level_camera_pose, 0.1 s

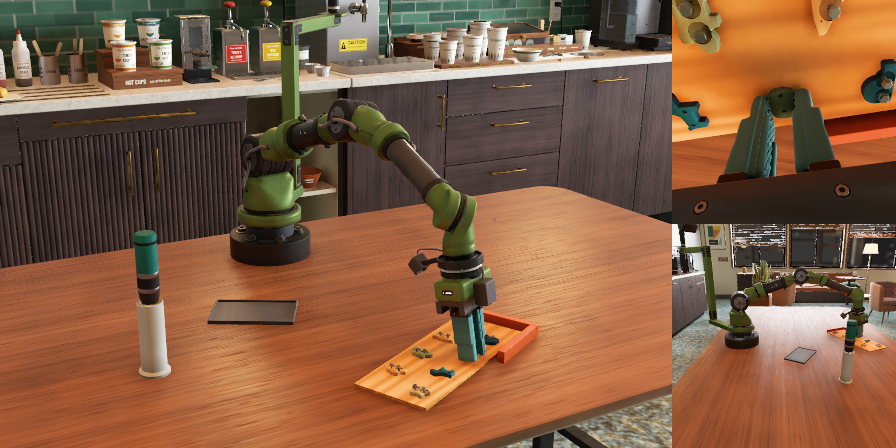R 207 583 1208, 15 98 -10, 59 0 81, 18. Camera 605, 0 30 95, 100 0 0
R552646552515598490559500581018

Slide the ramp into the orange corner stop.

R552646552515598490559500581000
